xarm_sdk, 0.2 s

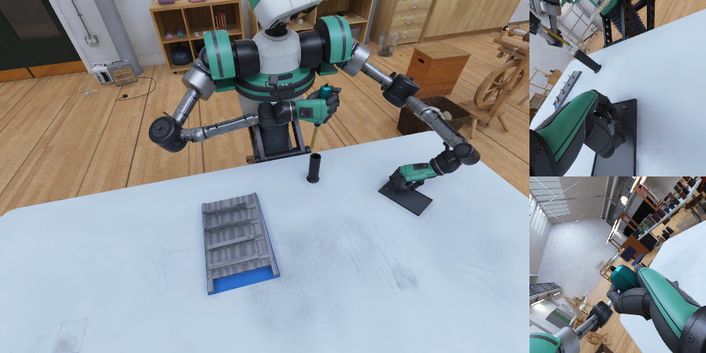R 315 116 325, -47 88 4, 88 46 9, 0, tips 36 63 103, 20 37 72, 5 36 73, -9 32 70, -21 29 69. L 484 334 9, 5 -12 -99, 56 83 -7, 0, tips 18 -37 107, 18 -57 108, 6 -44 74, -10 -40 66, -21 -39 60. Base. Camera 958 -240 694, -69 13 -71, 23 97 -5
right.set_servo_cartesian([315.0, 116.3, 324.8, 66.6, -84.3, -128.9])
right.set_gripper_position(0)
right.move_thumb(36.1, 63.4, 103.2)
right.move_index(20.0, 36.8, 72.2)
right.move_middle(5.5, 36.3, 72.7)
right.move_ring(-9.1, 31.6, 70.2)
right.move_little(-20.9, 29.1, 68.5)
left.set_servo_cartesian([484.5, 334.1, 8.8, -175.8, 6.2, 146.4])
left.set_gripper_position(0)
left.move_thumb(17.7, -36.8, 106.5)
left.move_index(18.4, -57.3, 107.8)
left.move_middle(6.5, -43.5, 74.4)
left.move_ring(-9.6, -40.2, 66.1)
left.move_little(-21.3, -38.8, 59.7)
base.move(0.0, 0.0, 0.0)

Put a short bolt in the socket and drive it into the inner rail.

right.set_servo_cartesian([314.3, 116.2, 325.4, 70.9, -84.4, -133.2])
right.move_thumb(34.5, 73.7, 96.8)
right.move_index(20.1, 43.0, 51.4)
right.move_middle(4.5, 43.4, 49.7)
right.move_ring(-9.8, 41.9, 46.4)
right.move_little(-21.0, 38.1, 44.5)
left.set_servo_cartesian([483.8, 333.7, 3.4, -175.9, 6.2, 146.5])
left.move_thumb(17.8, -36.7, 106.6)
left.move_index(19.0, -57.1, 107.8)
left.move_middle(6.4, -43.7, 73.7)
left.move_little(-21.2, -38.8, 59.8)
